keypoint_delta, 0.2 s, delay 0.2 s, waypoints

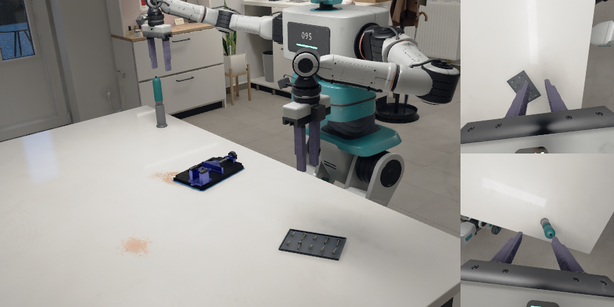R -306 440 2010, 0 100 0, -73 0 69, 75. L 164 526 1170, 1 100 0, 73 0 68, 38. Base. Camera 703, -2 38 92, 100 6 0

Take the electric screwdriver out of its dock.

R492500507500501501499500501 L499500499500501502501501501 B500500500
